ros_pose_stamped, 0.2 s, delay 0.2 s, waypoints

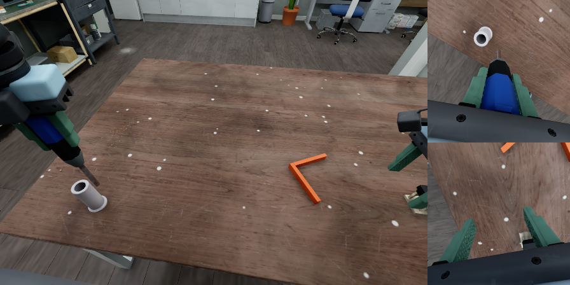R 442 -329 944, 0 0 -100, 100 1 0, 70. L 391 307 1023, 0 0 -100, 35 -94 0, 33. Base. Head 8 48. Camera 206 11 1268, 66 9 -74, 14 -99 0
right_pose: {position: {x: 0.4415, y: -0.3288, z: 0.9437}, orientation: {x: -0.704, y: -0.710, z: -0.002, w: 0.000}}
right_gripper: {position: 0.0695}
left_pose: {position: {x: 0.3915, y: 0.3068, z: 1.0234}, orientation: {x: 0.985, y: 0.175, z: -0.001, w: 0.000}}
left_gripper: {position: 0.0325}
base: {forward: 0.0000, left: 0.0000, turn_left: 0.000}
head: {pan: 0.138, tilt: 0.839}

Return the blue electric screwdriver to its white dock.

right_pose: {position: {x: 0.4414, y: -0.3292, z: 0.9437}, orientation: {x: -0.704, y: -0.710, z: -0.005, w: 0.002}}
left_pose: {position: {x: 0.3913, y: 0.3068, z: 1.0250}, orientation: {x: 0.985, y: 0.174, z: -0.003, w: 0.000}}
left_gripper: {position: 0.0000}
base: {forward: 0.0009, left: 0.0376, turn_left: 0.000}
